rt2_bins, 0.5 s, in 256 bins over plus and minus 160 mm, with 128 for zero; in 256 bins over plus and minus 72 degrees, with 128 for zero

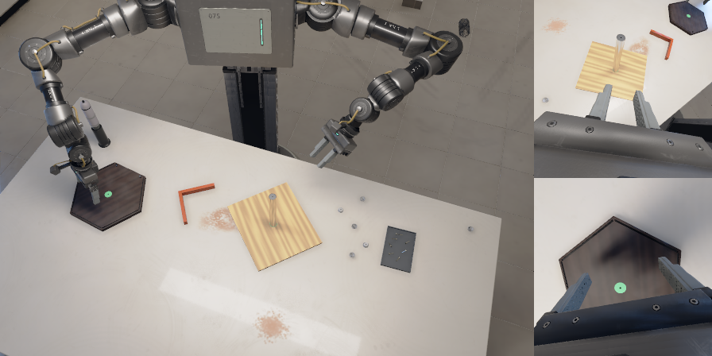R 477 -520 71, 15 -15 -98, -72 -70 0, 110. L 436 268 247, 36 -61 -71, -86 -50 0, 36. Base. Camera 1290 200 1402, -56 -6 -83, -7 100 -3

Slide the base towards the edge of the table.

0 167 89 118 128 127 116 0 128 128 128 128 128 128 172 128 128 128
